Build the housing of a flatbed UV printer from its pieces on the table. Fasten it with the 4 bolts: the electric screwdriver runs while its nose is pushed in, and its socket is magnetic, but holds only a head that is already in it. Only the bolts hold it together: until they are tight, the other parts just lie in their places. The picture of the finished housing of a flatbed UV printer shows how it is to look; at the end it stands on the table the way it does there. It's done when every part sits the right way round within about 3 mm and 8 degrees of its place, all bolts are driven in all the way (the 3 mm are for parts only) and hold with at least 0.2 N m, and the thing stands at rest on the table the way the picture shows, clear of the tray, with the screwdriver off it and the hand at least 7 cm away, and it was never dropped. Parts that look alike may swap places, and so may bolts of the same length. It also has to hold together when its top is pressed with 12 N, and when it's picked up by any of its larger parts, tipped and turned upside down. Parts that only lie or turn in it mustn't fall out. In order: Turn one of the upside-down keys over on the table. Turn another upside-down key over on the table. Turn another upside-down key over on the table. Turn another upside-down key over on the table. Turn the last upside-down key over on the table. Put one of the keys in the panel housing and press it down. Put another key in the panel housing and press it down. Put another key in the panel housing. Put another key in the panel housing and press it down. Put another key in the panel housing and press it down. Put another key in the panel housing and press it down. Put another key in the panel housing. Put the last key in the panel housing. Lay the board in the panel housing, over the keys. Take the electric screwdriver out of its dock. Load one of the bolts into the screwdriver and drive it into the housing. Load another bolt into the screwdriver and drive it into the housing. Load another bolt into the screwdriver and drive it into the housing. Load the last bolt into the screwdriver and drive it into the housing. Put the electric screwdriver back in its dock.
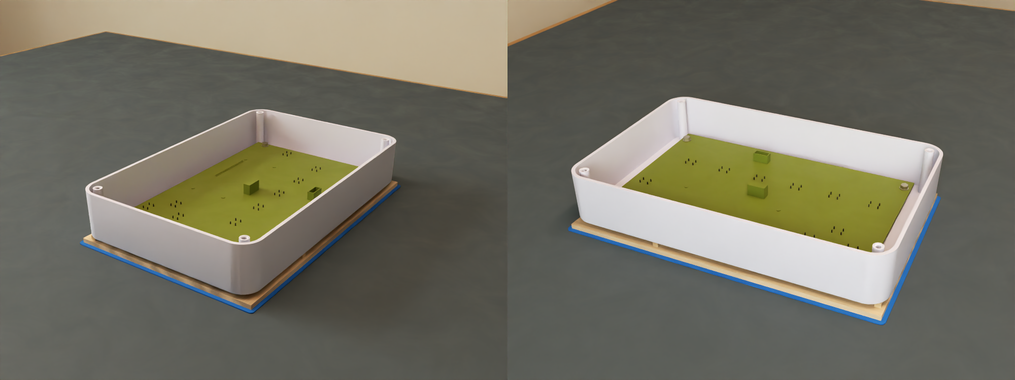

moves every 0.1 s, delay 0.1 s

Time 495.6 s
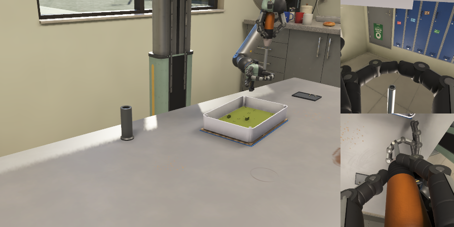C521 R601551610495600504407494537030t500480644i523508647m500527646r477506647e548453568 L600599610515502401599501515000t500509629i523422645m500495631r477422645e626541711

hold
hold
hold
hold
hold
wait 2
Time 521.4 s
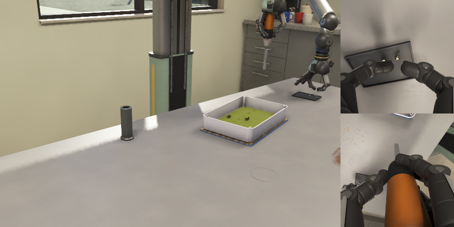C521 R600551610495600503407495537029t500480644i523507646m500528645r477506646e547452568 L673623647500600500548500412009t500514629i523398629m500488631r477397629e658499700

hold
hold
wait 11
L499504501
L501511501
L501513501
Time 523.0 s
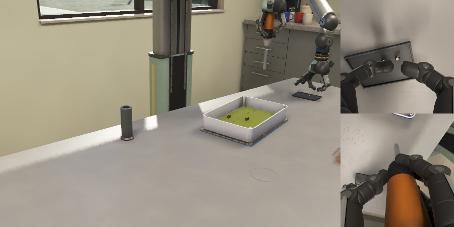C521 R600551610496600504407495536029t500480644i523507646m500528645r477506646e547452568 L673623647500600500548500412009t500514629i523398629m500488631r477397629e658500700

L500511500
L499509500500501500500
Rm500479493 L498507500
R498498501 L498504501
hold
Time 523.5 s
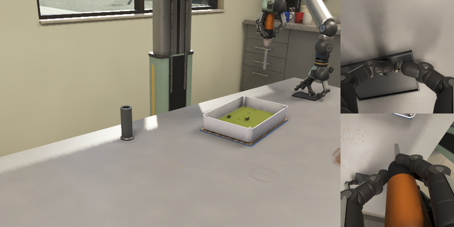C521 R600551610496600504407495537029t500480644i523507646m500528645r477506646e547452568 L674630647500600500547500412008t500513629i523398629m500488631r477397629e657504697

hold
Lt500498501m500503500
Lt500496501m500505500
Lm500505500
Lt500496501m500506500
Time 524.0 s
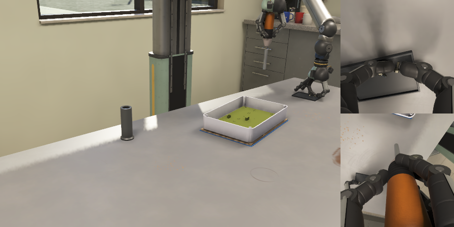C521 R600551610496600504407495536029t500480644i523507646m500528645r477506646e547452568 L673630647500600500547500412004t500512628i523398629m500490631r477397629e657504697

Lt500496500
L499499501t500501500m500501499
L499498501t500499498i500501501m500504497r500502501
Lt500498498i500504503m500505496r500505504
L499496500i500506505r500506505
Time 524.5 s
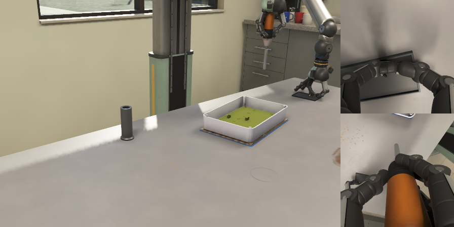C521 R600551610496600504407495536029t500480644i523507646m500528645r477506646e547452568 L674630647500600500547500412000t500509629i523398629m500494631r477399630e657504697

L499494500i500506505r500506505
L499491501t500497498i500506504m500505498r500506505
L499488501i500506505r500507505
L499487500i500506504r500507504
L498491500i500505504r500506504
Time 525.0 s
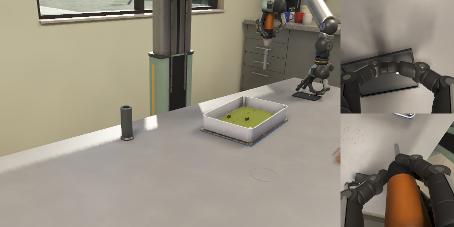C521 R600551610496600504407495536029t500480644i523507646m500528645r477506646e547452568 L674627647500600500547500412000t500510629i523406635m500494631r477407637e657502699

Li500507504r500506503
Li500506504r500506503
Li500506504
Li500505503
Lr500501501
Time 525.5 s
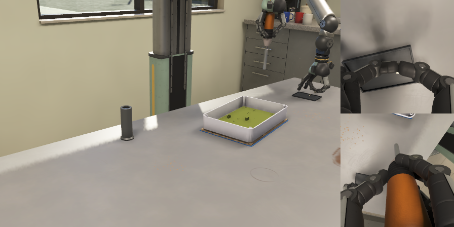C521 R601551610496600504407495537029t500480644i523507646m500528645r477506646e547452568 L674625647500600500547500412000t500510629i523415642m500494631r477417642e658501699

Lm500504498
L499497500t500495497i500499499m500506496r500499500
L499488500t500492494i500498499m500512492
L496479499499499500500t500490493i500499499m500515490
L487477495494495499500t500489492i500501501m500516489r500502501
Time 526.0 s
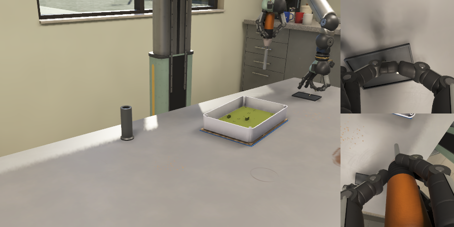C521 R601551610495600504407494536029t500480644i523507646m500528645r477506646e547452568 L673620647500600499547499412000t500509629i523416642m500494630r477416642e658498702

L478479492488490499500i500502501m500517489
L471484489483487499500t500488492i500503502m500517488r500503501
L465489486480485500500t500488491i500503501m500518487r500503501
L464492484479485501500i500503501r500503501
L463492483478484502500i500503501
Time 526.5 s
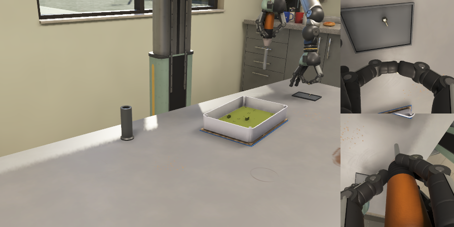C521 R600551610496600504407495536029t500480644i523507646m500528645r477506646e547452568 L660613640504596473565477427000t500509629i523420644m500494631r477420644e657495717

L464492483477485503500r500502501
L464492484477486504500e492506516
L464493485477486505500
L464493484477487507500
L464494485477488508500m500518488
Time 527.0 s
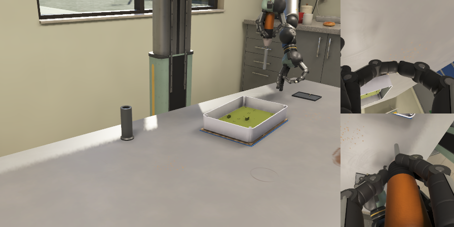C521 R600551610496600504407495537029t500480644i523507646m500528645r477506646e547452568 L641609631509578438584460462000t500509629i523422645m500494631r477422645e653498728

L463493484476489508500
L463493484476490508500
L463493484476490509500
L463494485477491510500
L462494484476493511500e475542486
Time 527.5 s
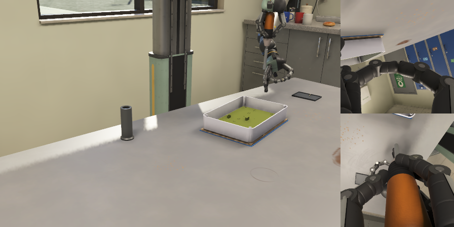C521 R600551610496600504407495536029t500480644i523507646m500528645r477506646e547452568 L622604621513548413595468497000t500509629i523422645m500495631r477422645e645515727

L464494483476495511500
L465494482477496512500
L467494484479496511500
L470495486481497510500
Rt500524489 L477497489485499507500
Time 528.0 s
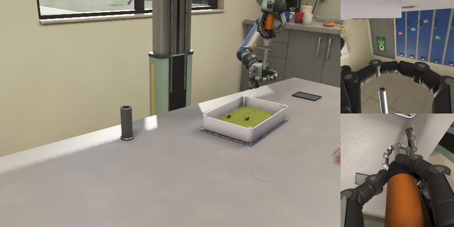C521 R600551610496600504407495536029t500480644i523507646m500528645r477506646e547452568 L602600611515508401599495515000t500509629i523422645m500495631r477422645e625540718

L486498493491500504500
L492498496495500502500
hold
hold
hold
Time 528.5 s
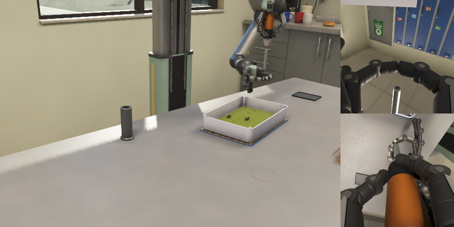C521 R601551610495600504407494536029t500480644i523507646m500528645r477506646e547452568 L599600609515500401599500515000t500509629i523422645m500495631r477422645e619544716

hold
hold
hold
Lm500517488
hold
hold
hold
hold
hold
hold
hold
Lt500487490
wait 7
R498500500
R498507499
R498513498
R498513498 Lm500517489
